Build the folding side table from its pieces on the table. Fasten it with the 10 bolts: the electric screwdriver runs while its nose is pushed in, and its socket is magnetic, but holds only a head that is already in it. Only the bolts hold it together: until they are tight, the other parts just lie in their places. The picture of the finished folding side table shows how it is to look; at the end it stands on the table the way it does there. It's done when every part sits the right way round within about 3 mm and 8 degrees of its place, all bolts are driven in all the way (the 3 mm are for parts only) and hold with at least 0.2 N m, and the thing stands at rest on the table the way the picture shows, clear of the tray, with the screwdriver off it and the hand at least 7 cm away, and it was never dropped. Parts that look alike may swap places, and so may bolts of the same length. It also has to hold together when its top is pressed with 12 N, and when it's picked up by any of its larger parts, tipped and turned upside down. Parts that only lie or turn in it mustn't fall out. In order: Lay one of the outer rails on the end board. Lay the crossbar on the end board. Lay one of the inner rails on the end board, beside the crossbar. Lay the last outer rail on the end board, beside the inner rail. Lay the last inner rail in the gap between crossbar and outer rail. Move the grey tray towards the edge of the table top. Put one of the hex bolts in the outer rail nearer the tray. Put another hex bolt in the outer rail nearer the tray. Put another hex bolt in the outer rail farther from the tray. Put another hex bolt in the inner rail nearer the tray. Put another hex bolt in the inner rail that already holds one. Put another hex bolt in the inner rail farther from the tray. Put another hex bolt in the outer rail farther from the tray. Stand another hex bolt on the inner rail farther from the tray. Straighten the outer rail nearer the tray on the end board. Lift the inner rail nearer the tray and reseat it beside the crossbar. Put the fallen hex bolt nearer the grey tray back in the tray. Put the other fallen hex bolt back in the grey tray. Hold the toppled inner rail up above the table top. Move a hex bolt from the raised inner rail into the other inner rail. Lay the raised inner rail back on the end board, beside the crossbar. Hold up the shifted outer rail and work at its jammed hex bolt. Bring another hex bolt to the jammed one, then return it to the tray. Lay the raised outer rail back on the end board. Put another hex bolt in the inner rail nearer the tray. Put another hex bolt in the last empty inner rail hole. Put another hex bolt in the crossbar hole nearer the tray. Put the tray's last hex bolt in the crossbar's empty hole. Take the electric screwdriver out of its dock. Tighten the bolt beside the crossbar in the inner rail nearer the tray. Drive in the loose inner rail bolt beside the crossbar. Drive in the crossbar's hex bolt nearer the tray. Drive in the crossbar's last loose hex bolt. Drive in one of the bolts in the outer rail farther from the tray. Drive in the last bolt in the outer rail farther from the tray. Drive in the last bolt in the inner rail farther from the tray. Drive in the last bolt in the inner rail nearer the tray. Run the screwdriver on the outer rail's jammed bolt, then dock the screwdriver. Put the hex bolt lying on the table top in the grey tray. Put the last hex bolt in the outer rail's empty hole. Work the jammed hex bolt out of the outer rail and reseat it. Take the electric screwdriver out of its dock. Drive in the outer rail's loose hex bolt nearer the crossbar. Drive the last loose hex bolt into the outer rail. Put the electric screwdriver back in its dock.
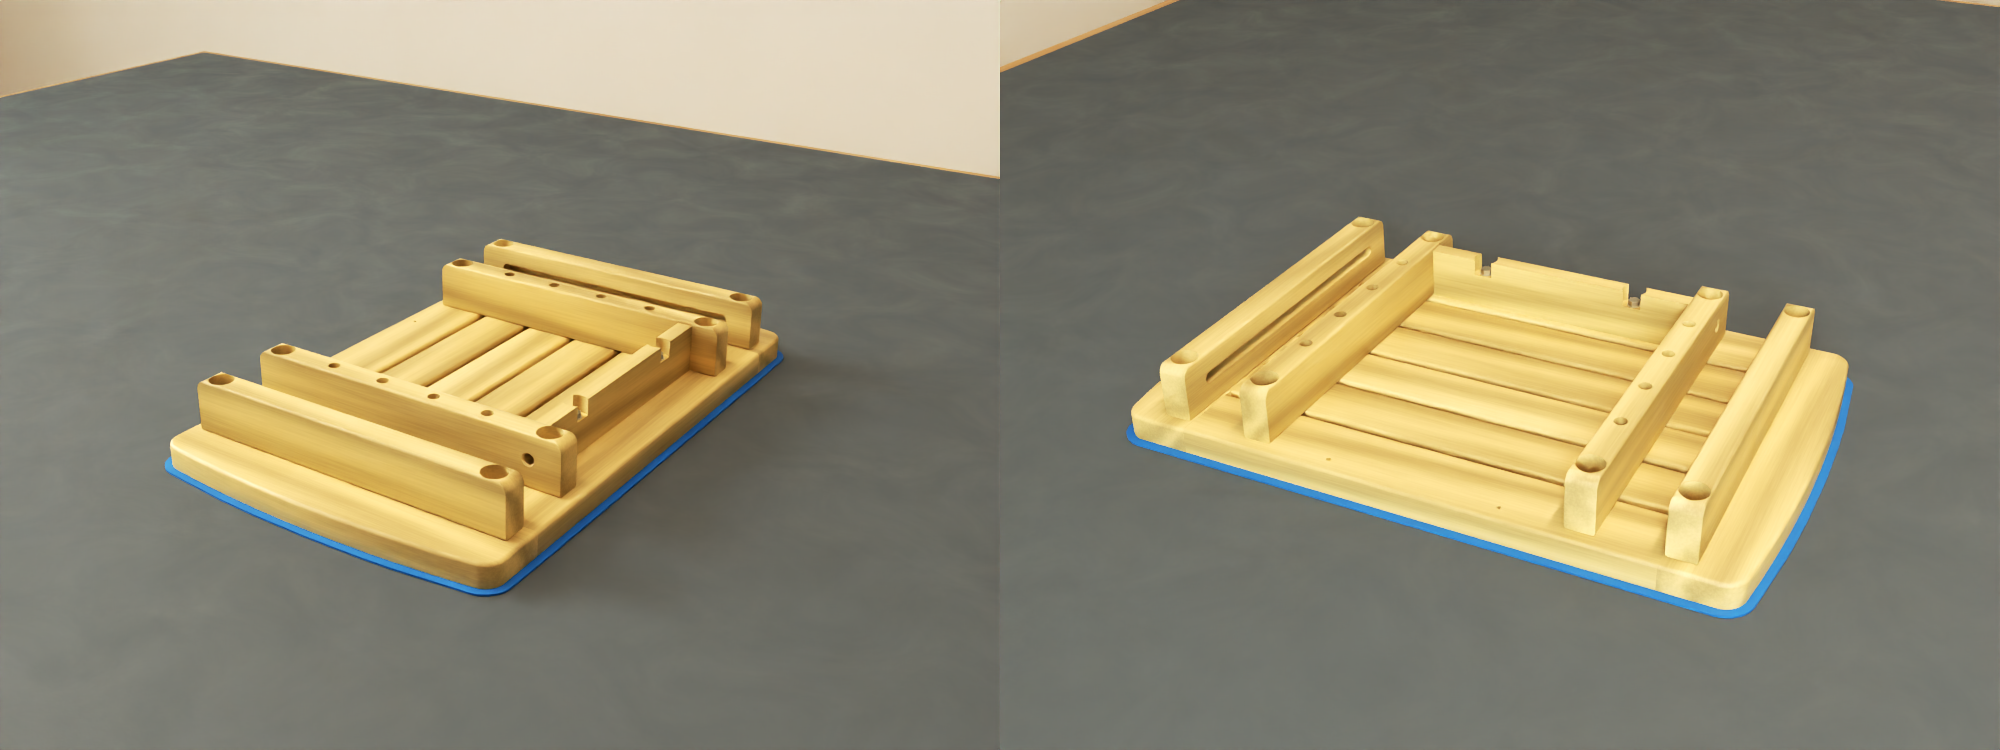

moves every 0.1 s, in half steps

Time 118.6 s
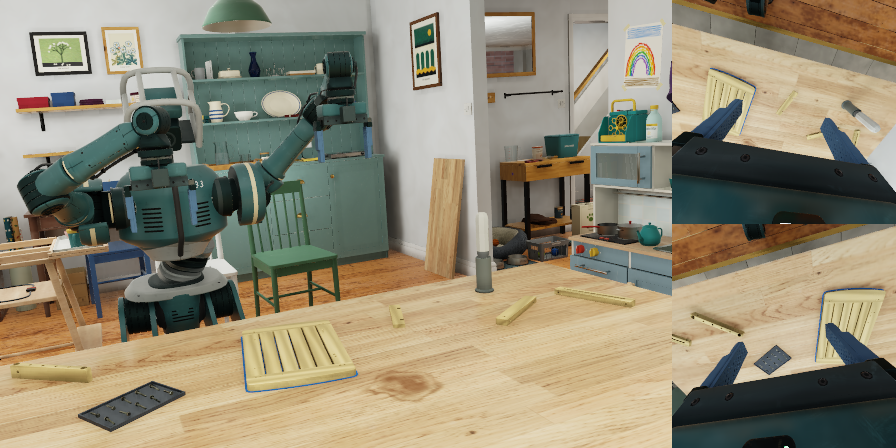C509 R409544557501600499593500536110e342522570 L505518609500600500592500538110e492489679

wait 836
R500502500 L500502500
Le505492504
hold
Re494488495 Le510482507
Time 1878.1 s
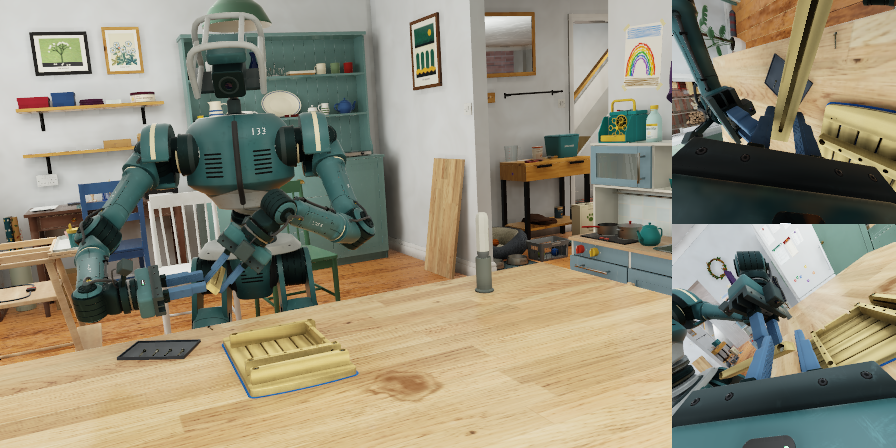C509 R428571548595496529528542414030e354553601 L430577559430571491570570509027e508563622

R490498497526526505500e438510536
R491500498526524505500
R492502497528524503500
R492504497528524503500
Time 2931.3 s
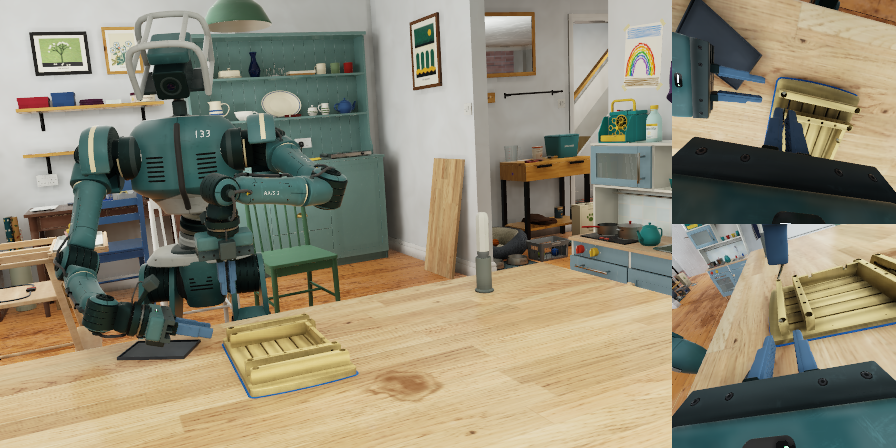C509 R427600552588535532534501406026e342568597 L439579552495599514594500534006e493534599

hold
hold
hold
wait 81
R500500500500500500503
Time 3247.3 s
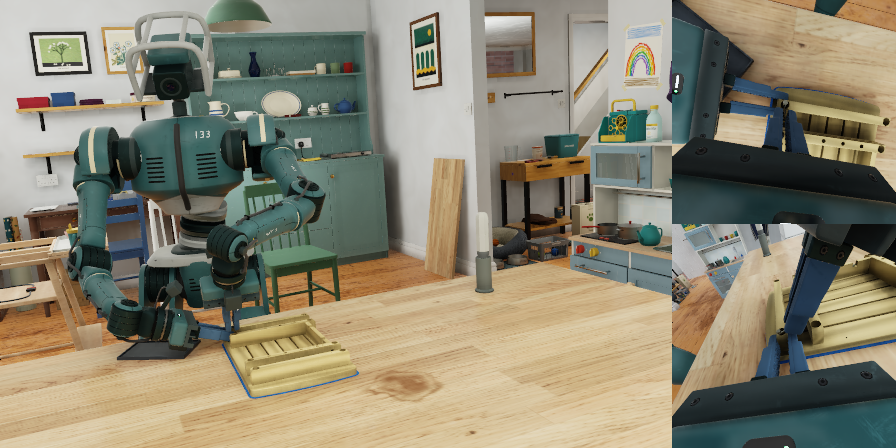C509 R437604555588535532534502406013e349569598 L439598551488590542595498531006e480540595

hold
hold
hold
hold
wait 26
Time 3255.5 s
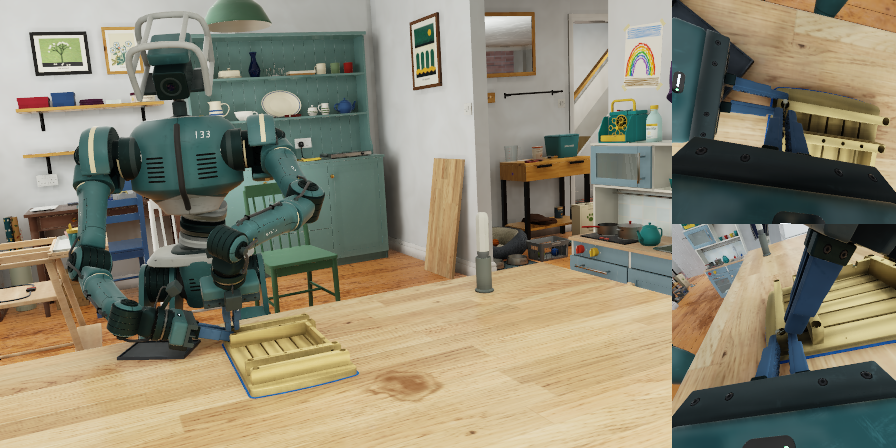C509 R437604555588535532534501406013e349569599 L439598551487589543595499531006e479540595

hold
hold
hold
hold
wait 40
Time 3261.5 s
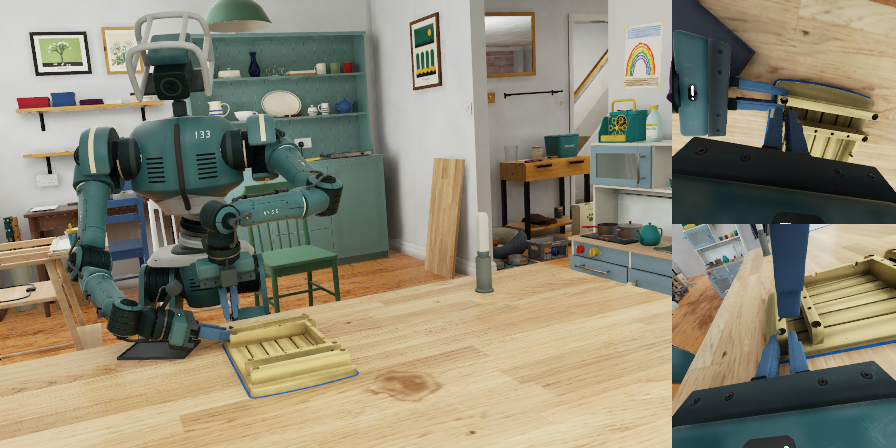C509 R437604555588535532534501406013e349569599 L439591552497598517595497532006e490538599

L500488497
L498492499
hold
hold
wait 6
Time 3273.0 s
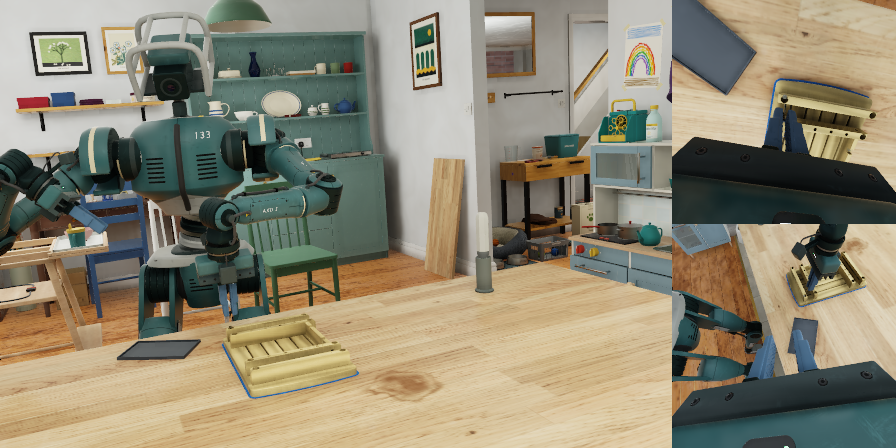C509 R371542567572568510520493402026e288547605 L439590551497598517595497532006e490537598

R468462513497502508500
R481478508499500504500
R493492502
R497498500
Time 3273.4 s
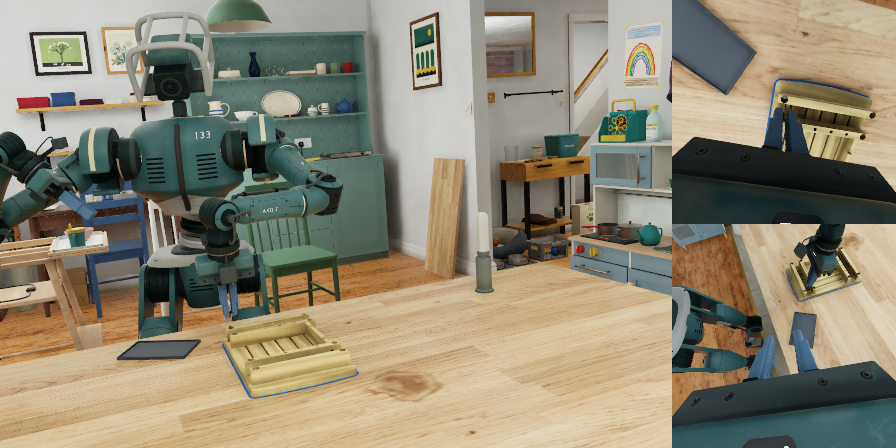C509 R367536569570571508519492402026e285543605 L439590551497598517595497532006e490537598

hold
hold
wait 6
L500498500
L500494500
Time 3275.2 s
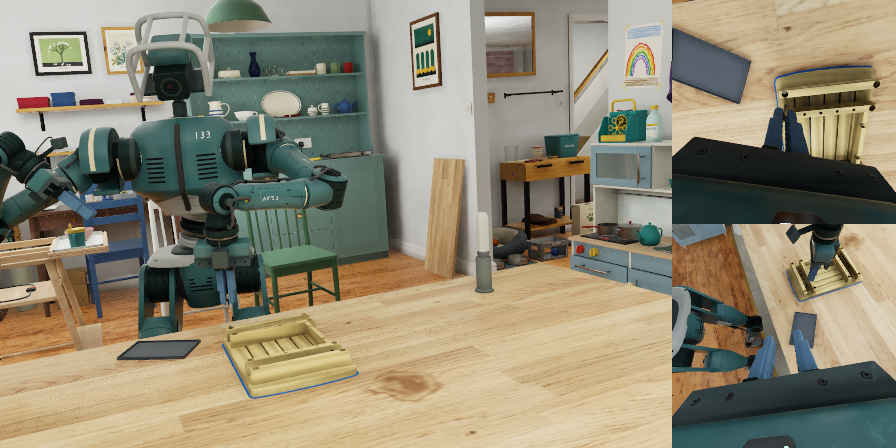C509 R367536569570571508520492402026e285543605 L438583551496599509600504498006e493534599

L483490502490536503500e504488498
L482492504490536503500
L482494504490538503500
L482496501490538503500
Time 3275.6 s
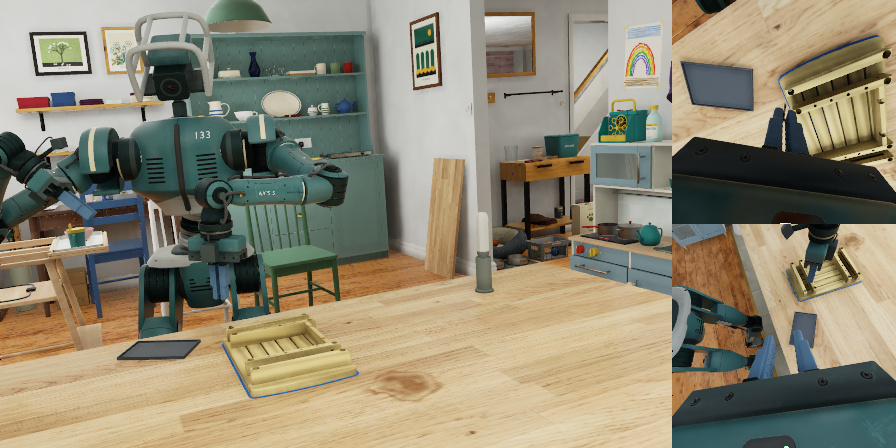C509 R366536569570571508520492402026e285543605 L435581552496600503595505470006e494533599

L480498503489538502500
L480500503489536502500
L482500504490536500500
L482502504490536500500
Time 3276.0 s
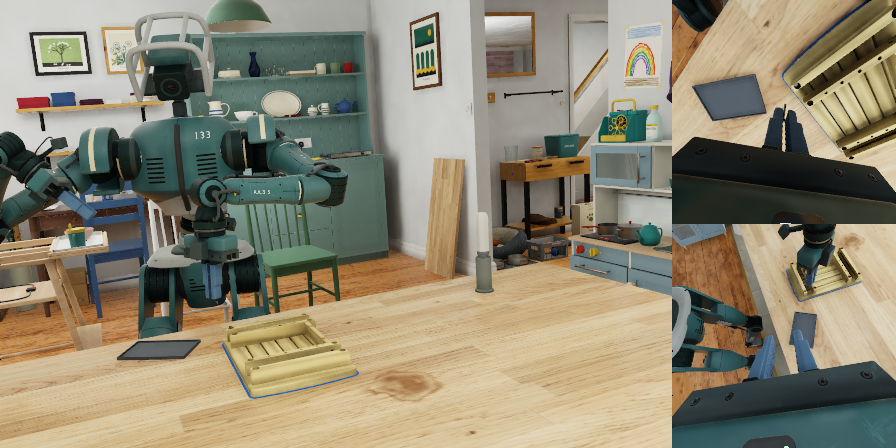C509 R367536569570571508520492402026e285543605 L431581552495600497585503448006e494533598

L479502504490538500500
L479502504491538498500
L482502504490538497500
L483502502490536497500
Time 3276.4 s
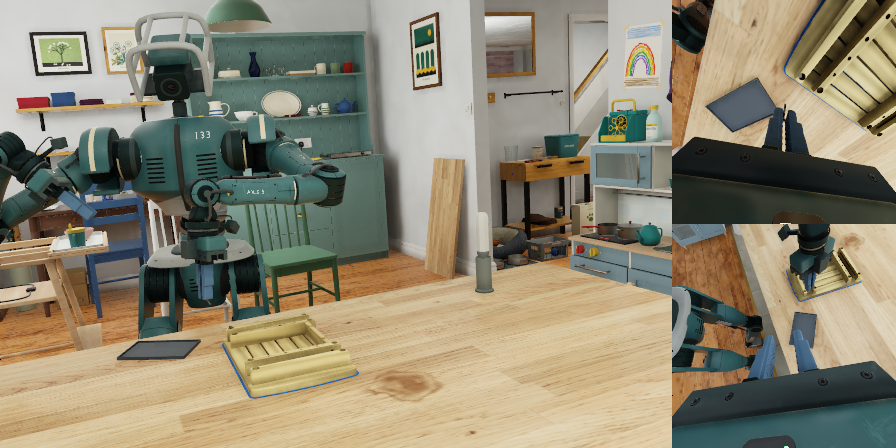C509 R366536569570571508520492402026e285543605 L426581553494599490564496423006e493532598

L482504504490536497500
L480504503488536496500
L482504501488536496500
L482502501489536494500e496490495
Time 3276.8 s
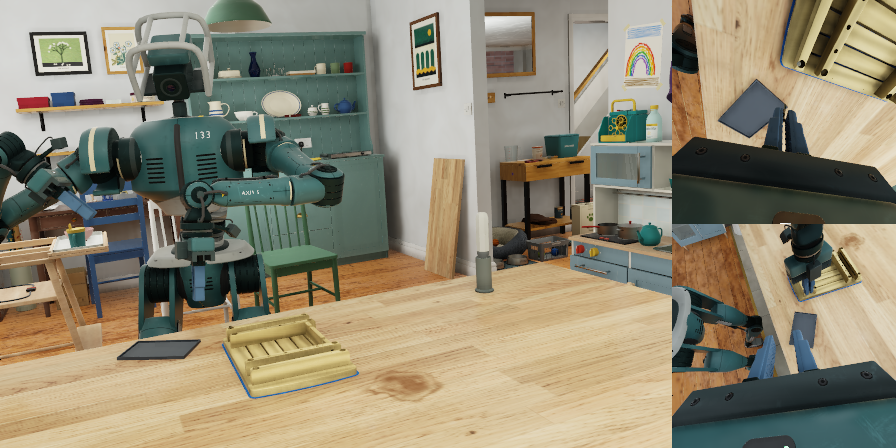C509 R367536569570571508520492402026e285543605 L423582554494599485544489411006e492532597

L482504504489538494500
L482504504489536494500
L482504504490536493500
L482504501489536492500
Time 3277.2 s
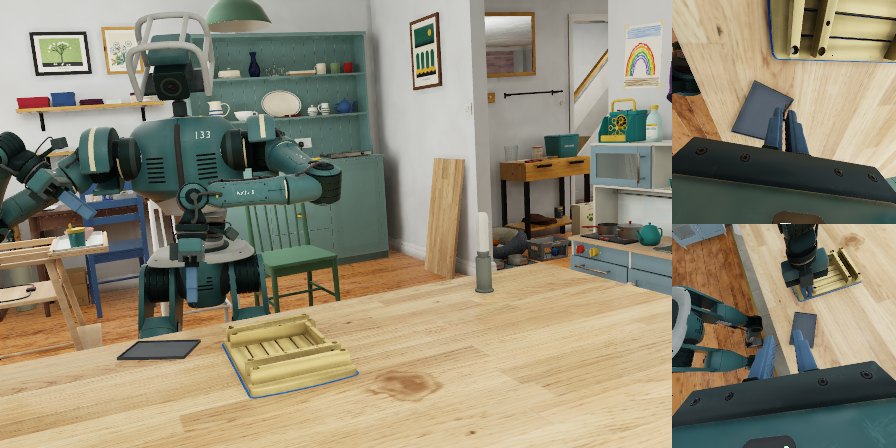C509 R367536569570571508520492402026e285543605 L418583554493597478514479403006e491531596

L483506502489536492500
L483506502489536492500
L480506503489536492500
L480506503489536492500
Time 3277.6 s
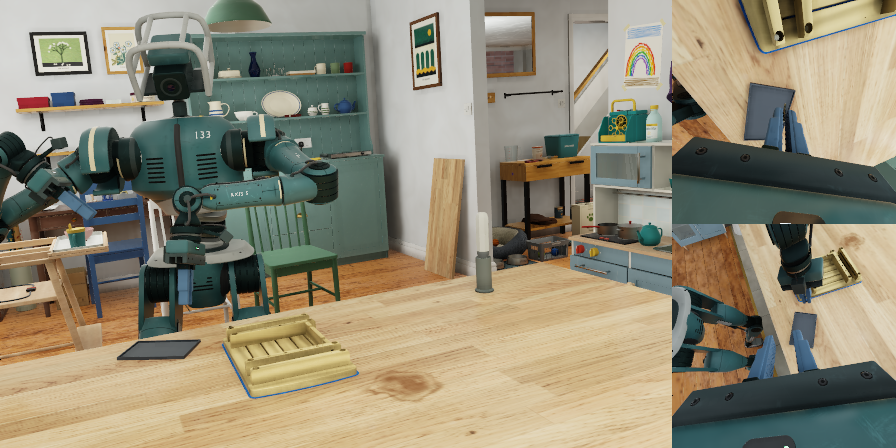C509 R367536569570571508520492402026e285543605 L414584555493596472486471405006e489530595

L483506502490536490500
L484508501488534489500
L483508502488534489500
L483508502488534489500
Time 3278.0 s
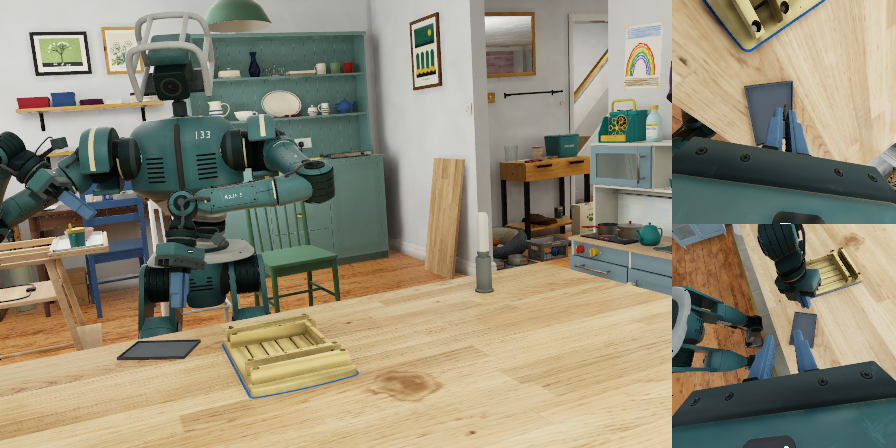C509 R367536569570571508520492402026e285543605 L411586555492594466459466415006e487529594

L485508504488534486500
L485508504488534486500
L483508502490536487500e489486492
L484510501490534487500
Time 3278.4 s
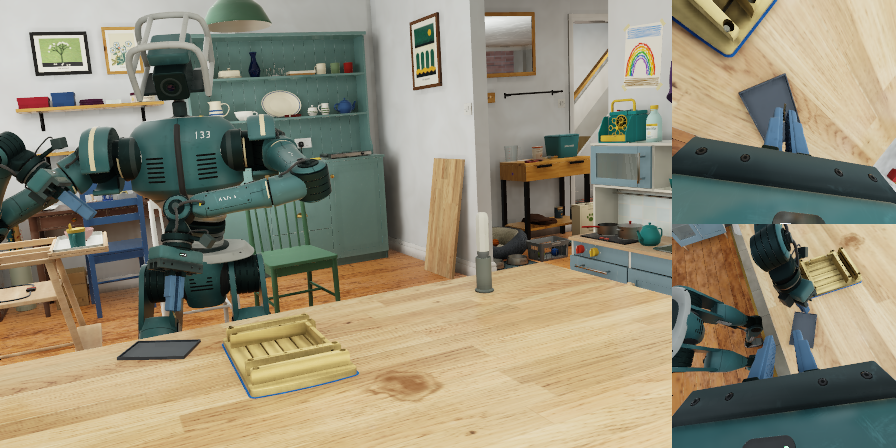C509 R367536569570571508520492402026e285543605 L407588556492591460435465432006e484528592

L486510502488534486500
L486510502488534483500
L486510502488532483500
L486512502489532484500
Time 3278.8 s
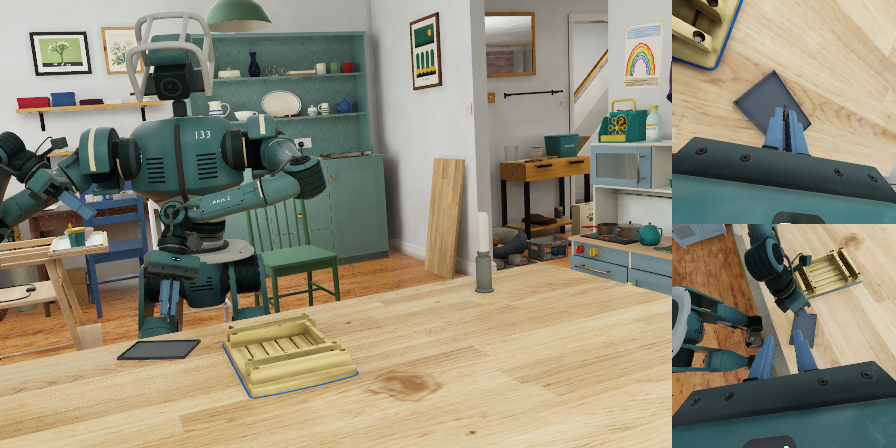C509 R367536569570571508520492402026e285543605 L404590556492589454417469454006e481526590

L486512502489532484500
L489512502489532482500
L489512502487532480500
L489514502487532480500
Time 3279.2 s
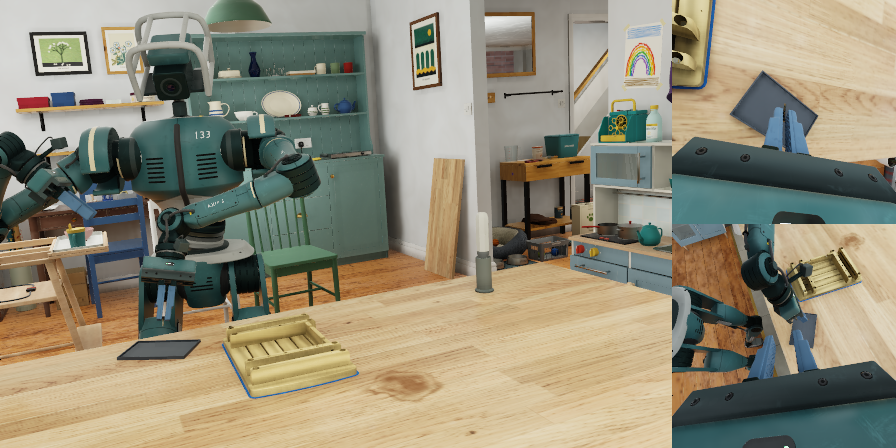C509 R367536569570571508520492402026e285543605 L401593557492585449405478478006e477525589

L489514502489532482500
L490514500489530482500
L493516500489528482500
L493518500489526482500
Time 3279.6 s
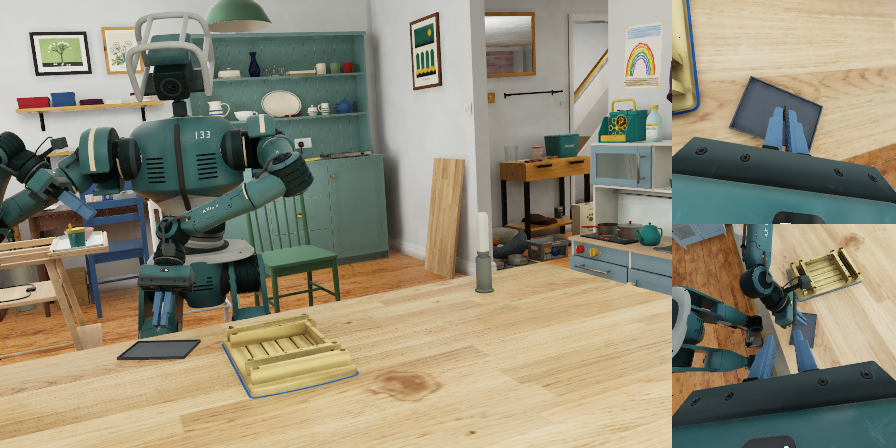C509 R367536569570571508520492402026e285543605 L399596557492582444401490499006e473523587

L494518501491522486500
L496516502494514491500
L499514502498508496500
L500510500
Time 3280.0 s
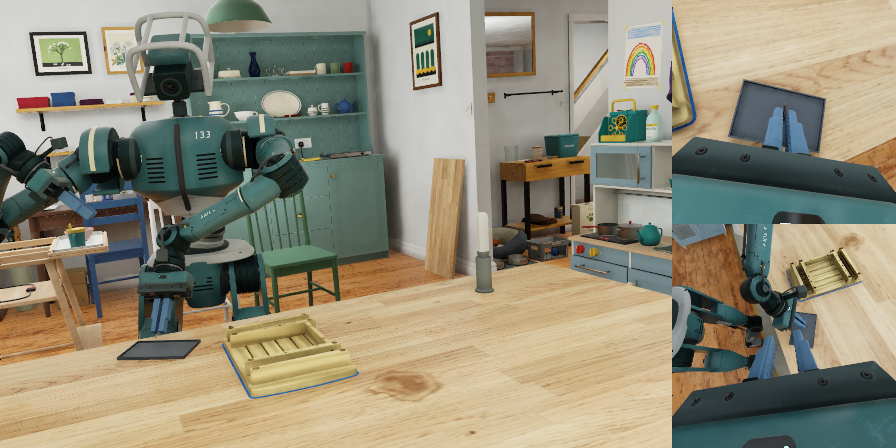C509 R367536569570571508520492402026e285543605 L398600557491580441401499514006e471524587

hold
L500502500
hold
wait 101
L500504497
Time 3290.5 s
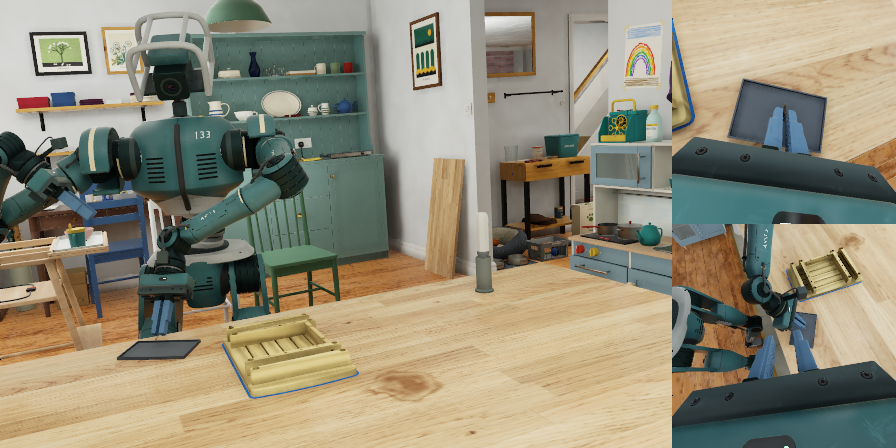C509 R367536569570571508520492402026e285543605 L398600557491580441401499514006e471524587

L499508494501500498500
L498510493
L498510493
L499510494
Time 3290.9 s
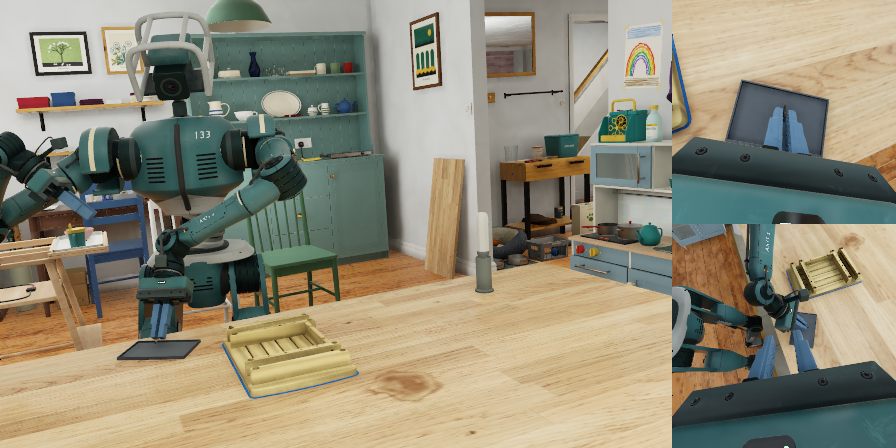C509 R366536569570571508520492402026e285543605 L398602556492580441401500514006e470525587

L499510494
L500510493
L499510494
L498510496
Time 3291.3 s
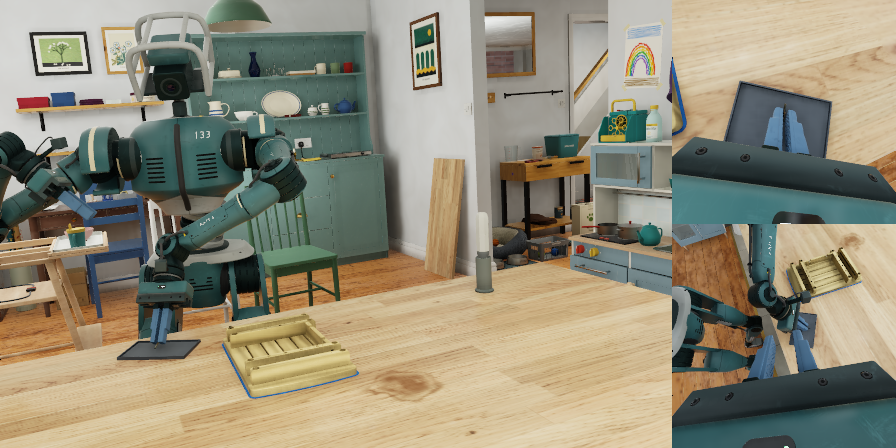C509 R367536569570571508520492402026e285543605 L398604554492580441401500514006e469526587

L498510496
L498508496
L500508497
L501506498
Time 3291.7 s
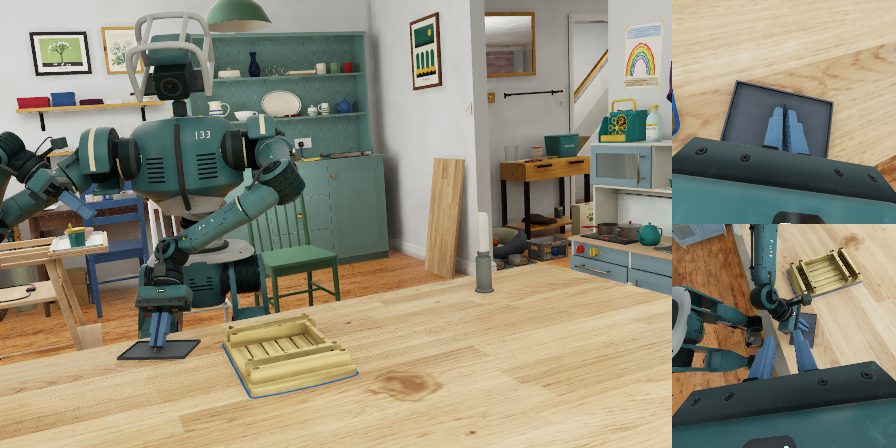C509 R367536569570571508520492402026e285543605 L398606554492580441401500514006e469528587

hold
L500504500
hold
L500502500
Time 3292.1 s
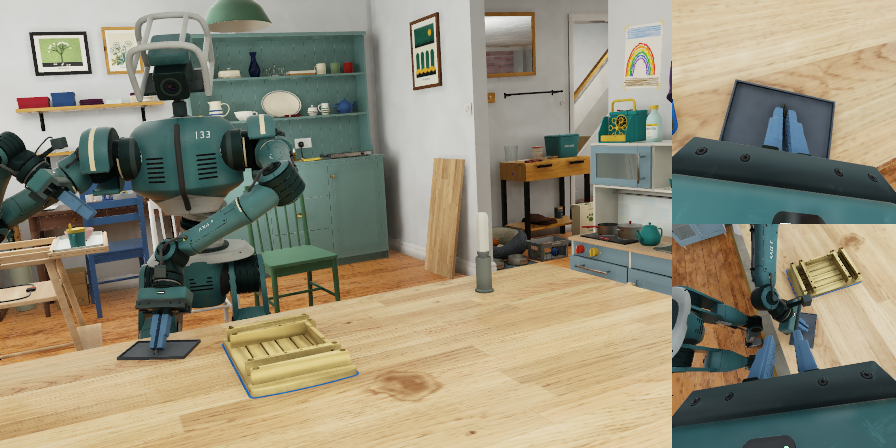C509 R367536569570571508520492402026e285543605 L398607554492580441401500514006e469528587

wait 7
L502500501500500500514
L502500501500500500506
hold
hold
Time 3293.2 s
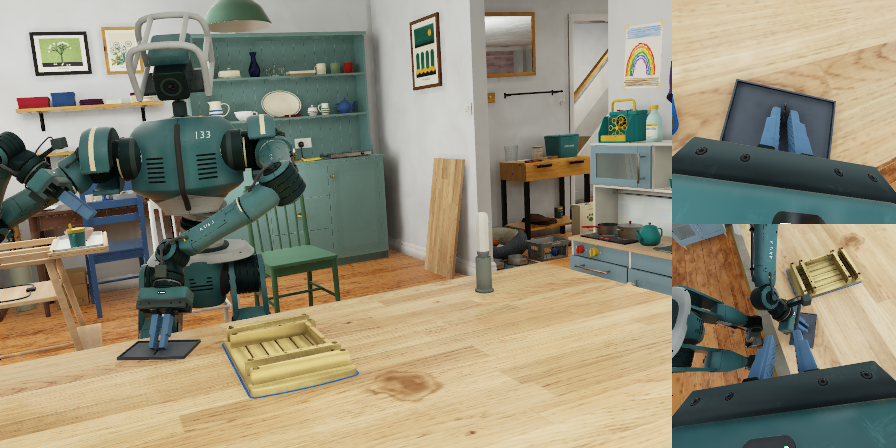C509 R367536569570571508520492402026e285543605 L398607554492580441401500514012e469528587

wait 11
L500494500
L500488503498500499500
L501478506494500501500
L501474508489500502500
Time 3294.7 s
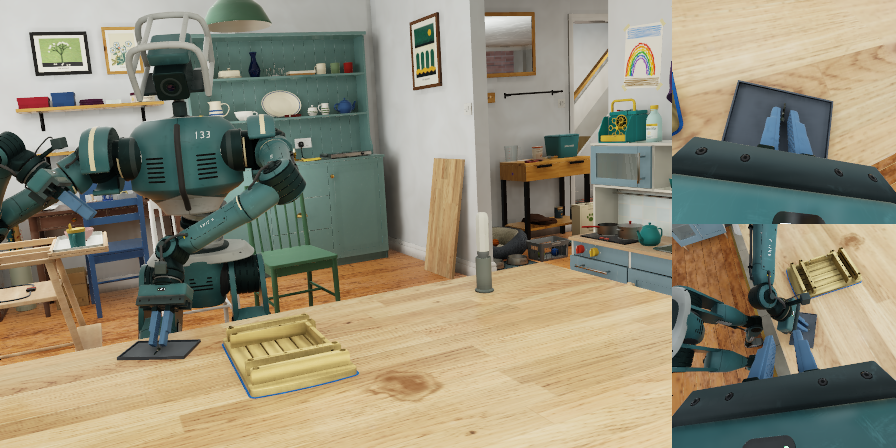C509 R367536569570571508520492402026e285543605 L398605554492580440401500514012e469527587

L502478514480500503500
L504484521475500503500
L505490526471500505500e495518504
L505496526469498504500
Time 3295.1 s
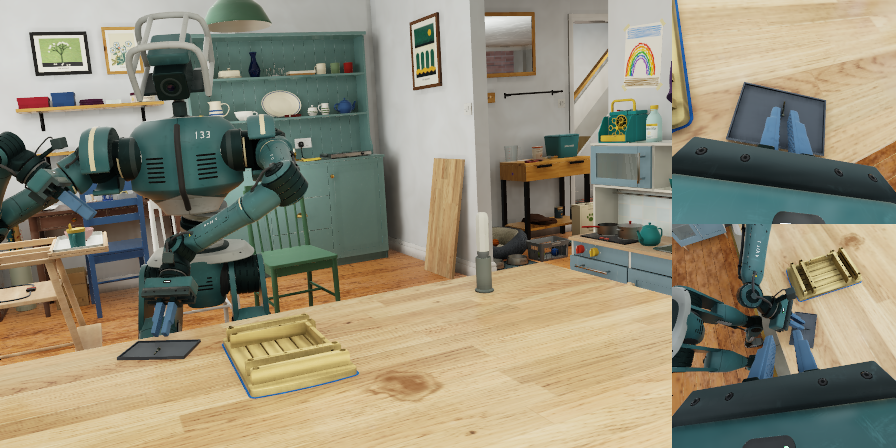C509 R367536569570571508520492402026e285543605 L399601559490567427401500514012e470529588

L503500525472500504500
L501500521475500503500
L502502517480500503500
L502500511488500503500
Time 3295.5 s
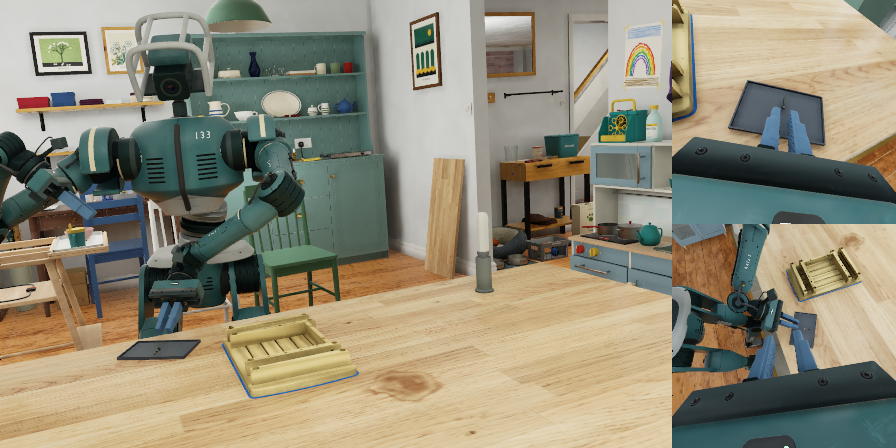C509 R367536569570571508520492402026e285543605 L399601563488553416401500514012e467535589

L501500506
hold
hold
hold
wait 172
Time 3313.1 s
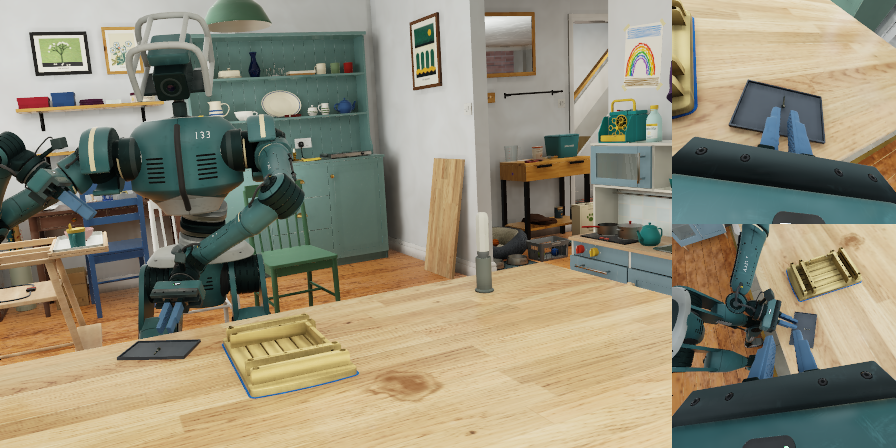C509 R367536569570571508520492402026e285543605 L399601564488551415401499514012e467535589

L500502497500500500503
L496506485500498500500
L495512474500498500497
L494516465
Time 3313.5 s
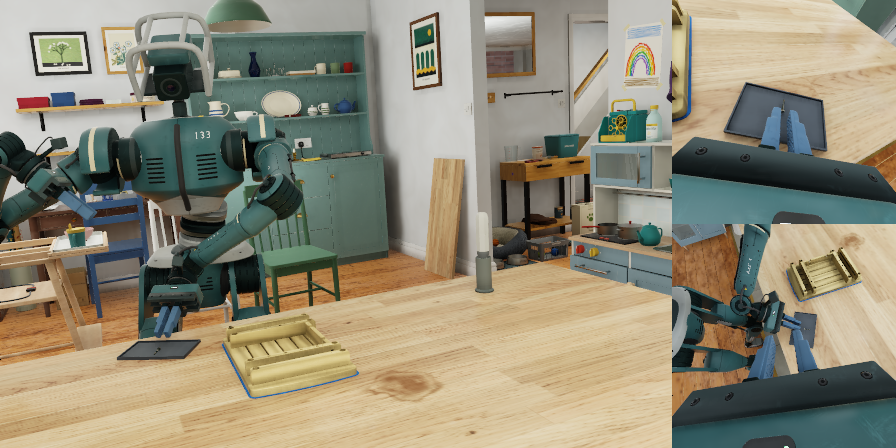C509 R366536569570571508520492402026e285543605 L399603560489551414401499513010e467536589

L495516464
L497514470
L499514482
L499512492
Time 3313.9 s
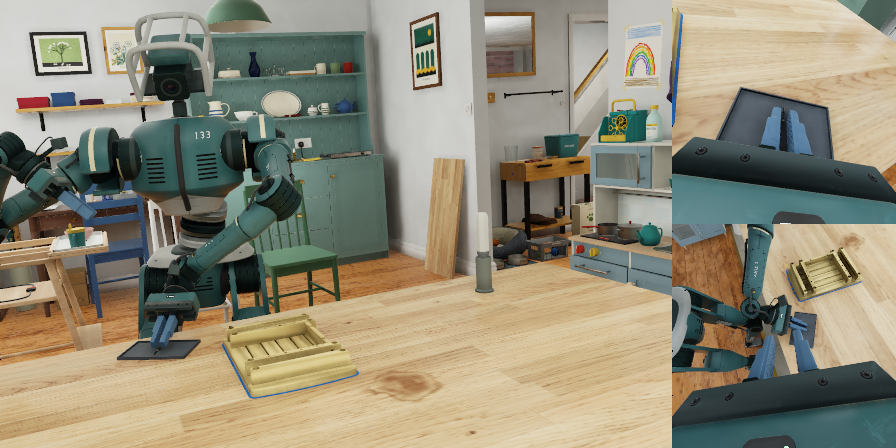C509 R367536569570571508520492402026e285543605 L398606555489551415401499513010e466537589

L499508494
L500506497
hold
L500504500
L500504500500500500489
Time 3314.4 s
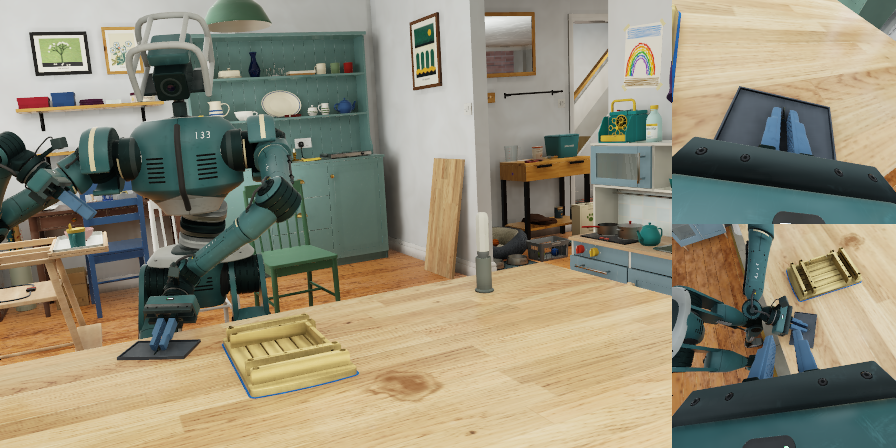C509 R367536569570571508520492402026e285543605 L398607554489550414401499513010e465537590

hold
hold
hold
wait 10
L499498502
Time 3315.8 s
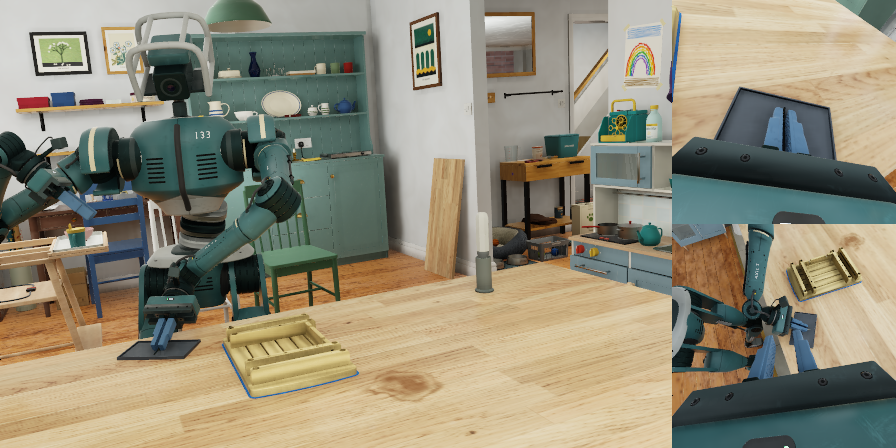C509 R367536569570571508520492402026e285543605 L398607554489550414401499513006e465537590

L499488502
L504474501503500500500
L512462501509498502500
L523458503516498505500
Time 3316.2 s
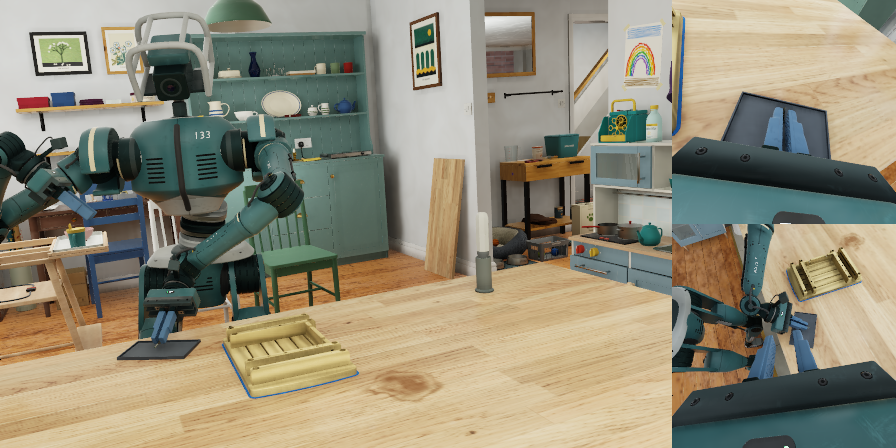C509 R366536569570571508520492402026e285543605 L399602554489553416401499512006e468534589

L536462505524498508500e557446498
L550470508528498509500
L556476510533496510500
L556480510536494509500
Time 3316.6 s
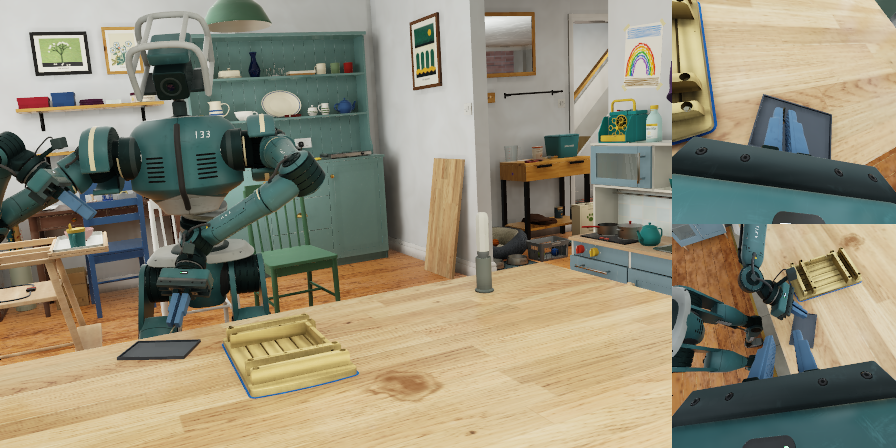C509 R367536569570571508520492402026e285543606 L409595556486568428401490509006e482522590

L556484510536494509500
L557488511536494509500
L557486511535494507500
L557486511535494507500
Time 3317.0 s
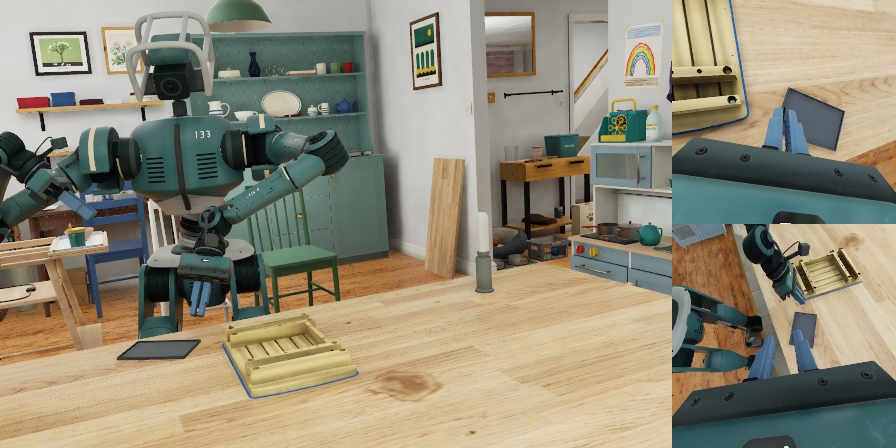C509 R367536569570571508520492402026e285543606 L420592558484582445402482502006e496512596

L560486510536494505500
L563488510536492505500
L563490510536492505500
L563494510536492502500
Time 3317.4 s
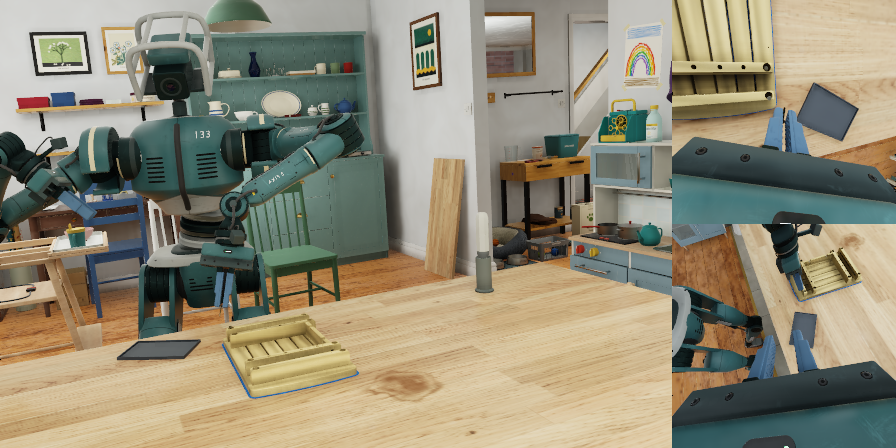C509 R366536569570571508520492402026e285543606 L434588560482594470403479490006e505503603

L563494510536492502500
L562494512537490501500
L560496513537490501500
L560496513536492499500e512500511
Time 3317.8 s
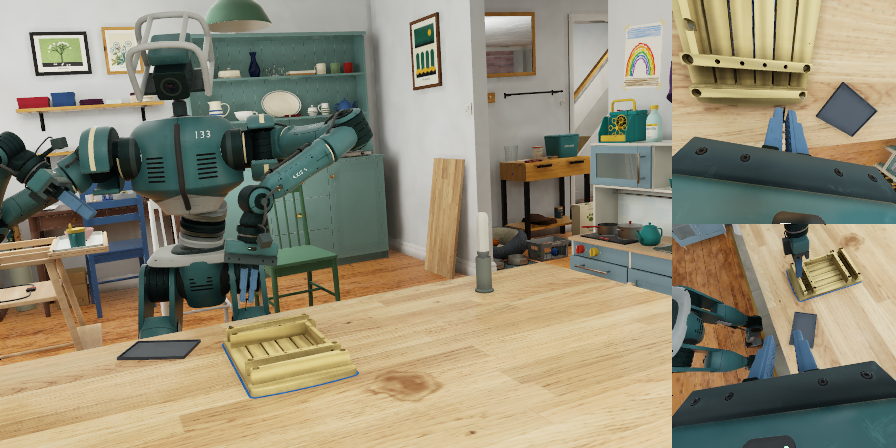C509 R367536569570571508520492402026e285543606 L448587562482598495404482478006e510502608

L560496513537492498500
L560498513535492497500
L563500513535492497500
L564502511534492495500
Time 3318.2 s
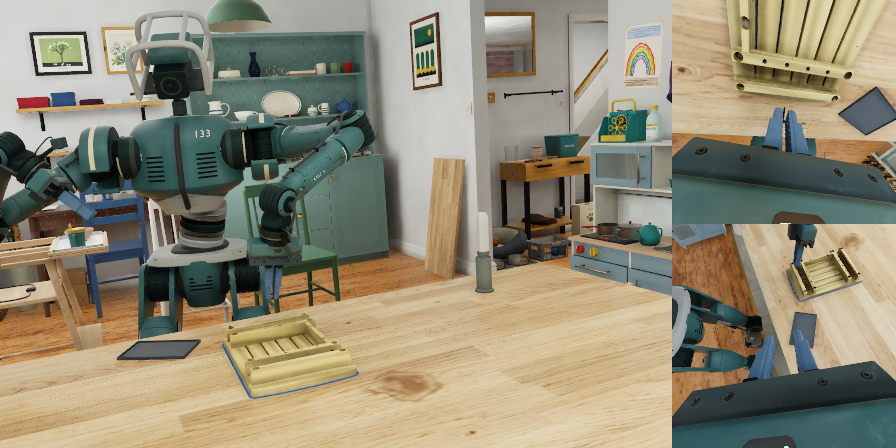C509 R366536569570571508520492402026e285543606 L459587565483597517405489470006e512503609

L563506510531492496500e493510492
L558514509526494495500
L548520506518496496500
L536524505512498497500
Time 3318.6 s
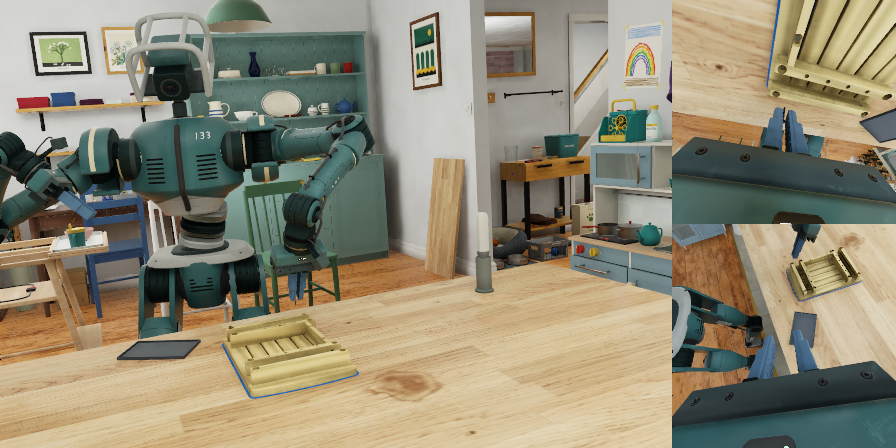C509 R366536569570571508520492402026e285543605 L473589567484591537407499463006e511506608

L520524503
L508518499
hold
L500502500
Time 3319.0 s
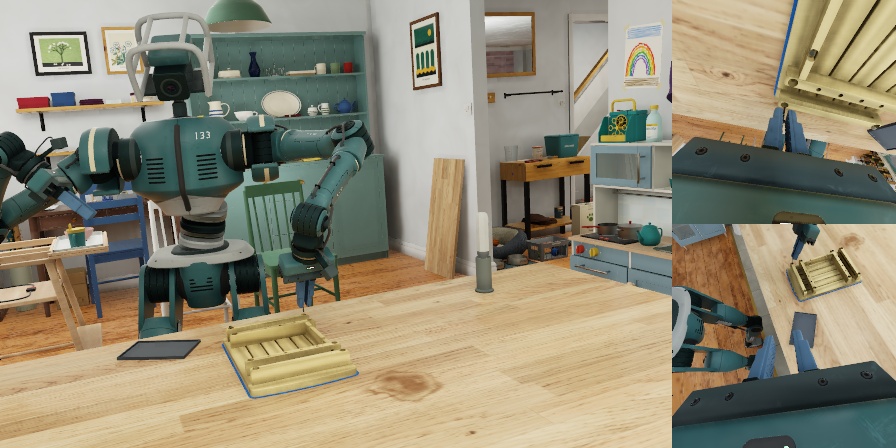C509 R366536569570571508520492402026e285543605 L476593567485591540407501463006e510509607

hold
hold
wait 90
L500502500
L499504502501500498500
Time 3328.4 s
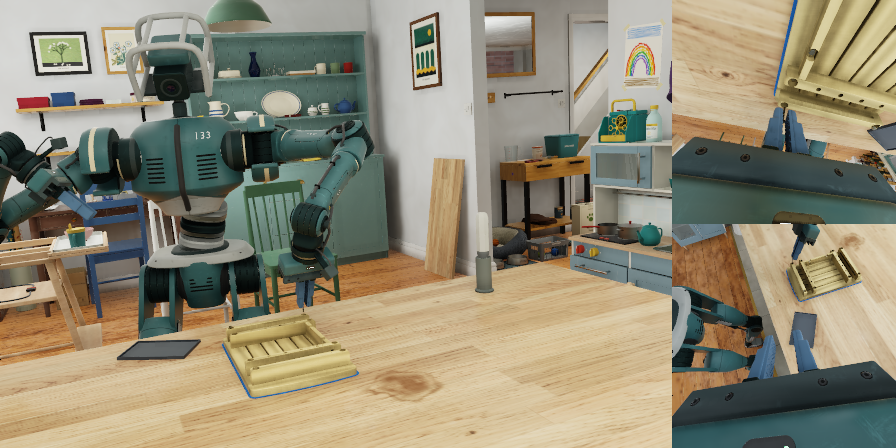C509 R367536569570571508520492402026e285543605 L476593567485591539407501463006e510509607

L498506503
L499508502
L500510500498500499500
L500510500
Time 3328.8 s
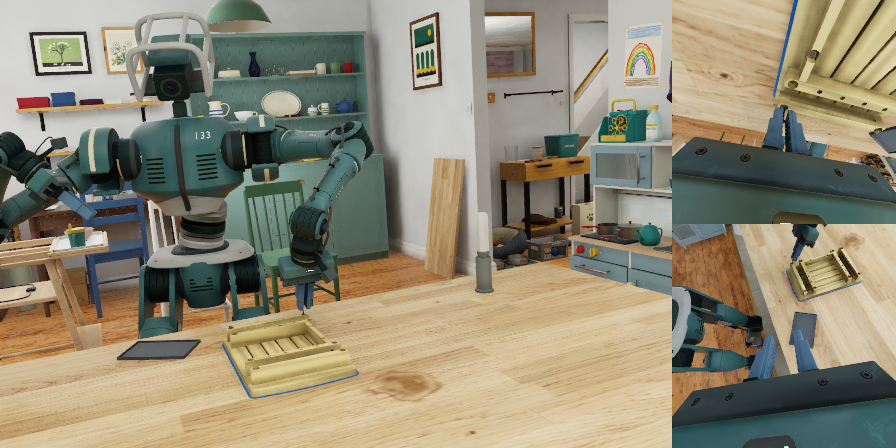C509 R367536569570571508520492402026e285543605 L476595567486591539407502463006e510509607

L502510501
L502510501
L500508500
L501506498
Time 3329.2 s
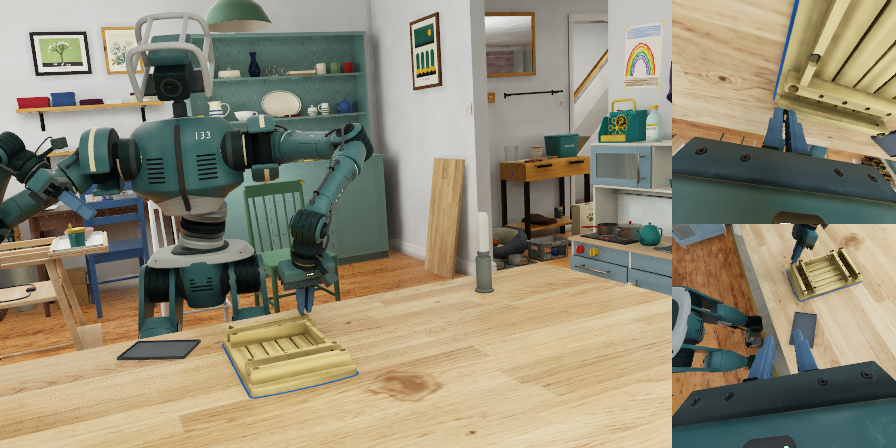C509 R367536569570571508520492402026e285543605 L476597568486591539407502463006e510511607

hold
L500502500
hold
hold
